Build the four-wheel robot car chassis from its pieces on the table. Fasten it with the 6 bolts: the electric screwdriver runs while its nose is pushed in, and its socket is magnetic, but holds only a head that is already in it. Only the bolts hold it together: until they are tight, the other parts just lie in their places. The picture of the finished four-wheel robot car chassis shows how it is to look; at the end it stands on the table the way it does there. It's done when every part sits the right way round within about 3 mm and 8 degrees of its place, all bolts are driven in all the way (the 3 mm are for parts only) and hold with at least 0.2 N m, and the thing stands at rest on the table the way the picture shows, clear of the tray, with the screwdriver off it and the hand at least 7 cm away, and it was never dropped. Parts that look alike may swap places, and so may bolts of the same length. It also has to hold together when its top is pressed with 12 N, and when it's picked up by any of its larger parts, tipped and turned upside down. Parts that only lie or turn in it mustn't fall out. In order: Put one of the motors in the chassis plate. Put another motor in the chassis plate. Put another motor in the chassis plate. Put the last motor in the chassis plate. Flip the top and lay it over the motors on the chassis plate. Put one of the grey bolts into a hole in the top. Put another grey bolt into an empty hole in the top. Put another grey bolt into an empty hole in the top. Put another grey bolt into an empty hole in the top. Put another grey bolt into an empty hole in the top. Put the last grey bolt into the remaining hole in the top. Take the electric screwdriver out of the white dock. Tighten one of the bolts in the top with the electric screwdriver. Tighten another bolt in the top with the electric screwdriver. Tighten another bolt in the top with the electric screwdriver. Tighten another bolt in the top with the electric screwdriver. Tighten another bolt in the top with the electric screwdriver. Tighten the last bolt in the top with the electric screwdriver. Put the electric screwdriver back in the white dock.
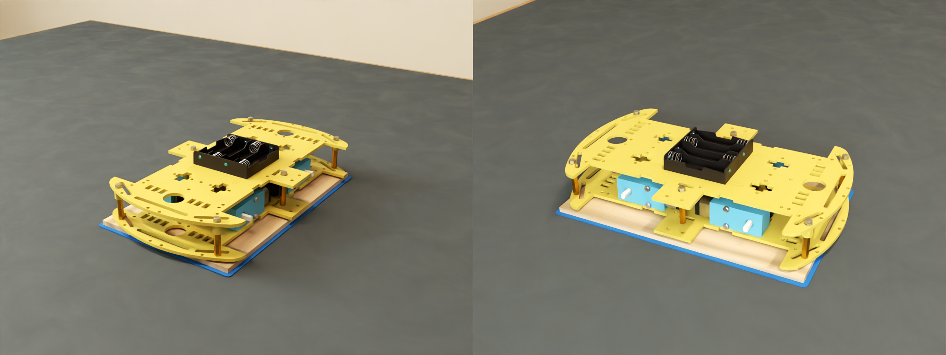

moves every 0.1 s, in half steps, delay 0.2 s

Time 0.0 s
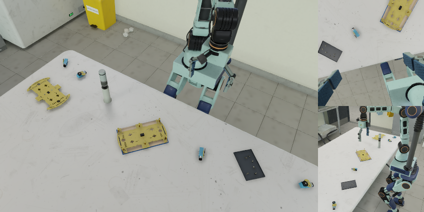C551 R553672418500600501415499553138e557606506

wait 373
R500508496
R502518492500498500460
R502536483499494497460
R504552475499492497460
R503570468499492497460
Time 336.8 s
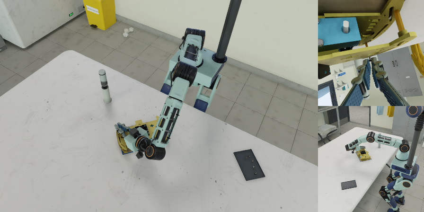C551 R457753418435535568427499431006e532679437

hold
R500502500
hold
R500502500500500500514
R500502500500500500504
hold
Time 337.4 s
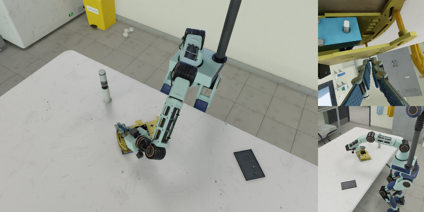C551 R457753418435535568428499431006e532679437

R500498500
hold
hold
hold
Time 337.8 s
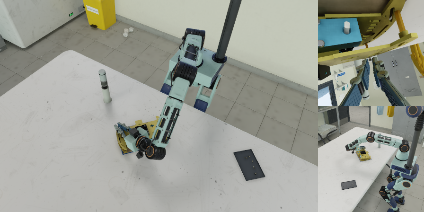C551 R457753418435535568428499431010e532679437

R500500500500500500505
hold
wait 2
R500500500500500500497
hold
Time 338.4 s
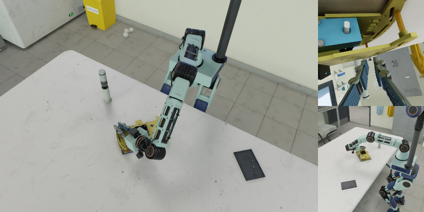C551 R457753418435535568428499431015e532679437

hold
hold
hold
hold
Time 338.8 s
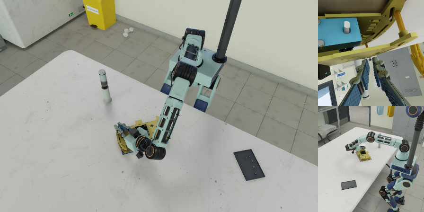C551 R457753418435535568428499431012e532679437

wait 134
R500496500
R500492500
R502482496
R506474494501500498510
R518468491500500496500
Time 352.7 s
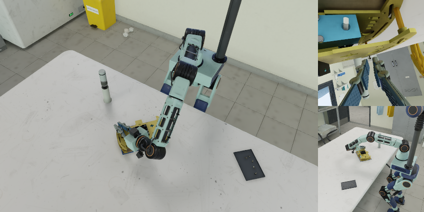C551 R458751418435535568428499431012e532677438

R534468486501498489500
R555472482503494481500
R572480479504490475500
R586486478504486471500
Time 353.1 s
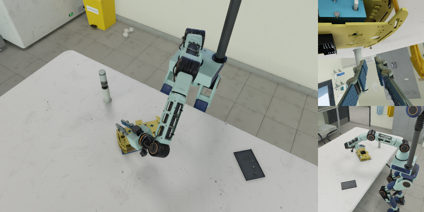C551 R465745415437540566429506429022e535670439

R595492478504486466500
R598496477505486464500
R601498476505484464500
R598502477504482466500
